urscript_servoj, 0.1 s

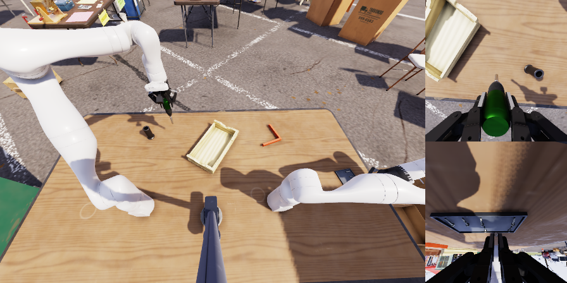R joints -95 79 -46 44 35 113 161, 121 -789 808, -10 70 -71, -99 -14 0, 6. L joints -24 38 -70 86 36 81 128, 495 212 1027, -1 0 -100, -8 100 0, 32. Camera -90 -2 1573, 54 -2 -84, -3 -100 0
servoj([-1.6633, 1.3872, -0.8105, 0.7595, 0.6127, 1.9764, 2.8067]) # right
rq_move(237) # right
servoj([-0.4187, 0.6649, -1.2139, 1.4942, 0.6229, 1.4199, 2.2385]) # left
rq_move(158) # left

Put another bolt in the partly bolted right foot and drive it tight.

servoj([-1.6987, 1.3027, -0.8423, 0.9476, 0.5671, 1.8927, 2.7227]) # right
rq_move(255) # right
servoj([-0.4188, 0.6638, -1.2147, 1.4929, 0.6223, 1.4214, 2.2390]) # left
rq_move(255) # left
